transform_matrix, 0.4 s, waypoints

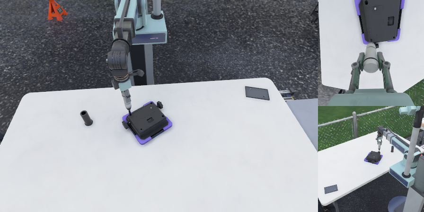R 638 -41 232, 0 1 -100, 90 44 0, 33. Base. Camera 1258 71 949, -61 5 -79, 9 100 0
matrix: -0.440 0.898 0.002 0.638 0.898 0.440 0.006 -0.041 0.004 0.004 -1.000 0.232; gripper: 0.033
base: 0.000 0.000 0.000

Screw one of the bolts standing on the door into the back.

matrix: -0.436 0.900 0.004 0.638 0.900 0.436 0.006 -0.041 0.003 0.006 -1.000 0.230; gripper: 0.000
base: 0.000 0.001 0.000
